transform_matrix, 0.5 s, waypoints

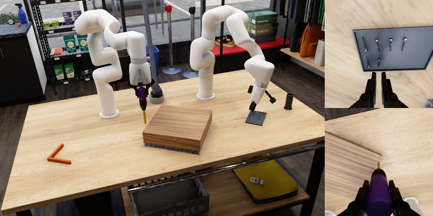R 450 -168 307, 10 -2 -100, -19 -98 0, 36. L 384 497 58, -15 -15 -98, 72 -69 0, 10. Camera 1753 -376 946, -85 20 -49, 26 96 -6
right matrix: 0.976 -0.194 0.097 0.450 -0.193 -0.981 -0.020 -0.168 0.099 0.000 -0.995 0.307; gripper: 0.036
left matrix: 0.680 0.719 -0.145 0.384 0.703 -0.695 -0.150 0.497 -0.209 0.000 -0.978 0.058; gripper: 0.010

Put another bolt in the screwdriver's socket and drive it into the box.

right matrix: 0.977 -0.192 0.095 0.451 -0.192 -0.981 -0.012 -0.168 0.095 -0.007 -0.995 0.302; gripper: 0.000
left matrix: 0.679 0.719 -0.145 0.384 0.703 -0.695 -0.150 0.497 -0.209 0.000 -0.978 0.058; gripper: 0.009
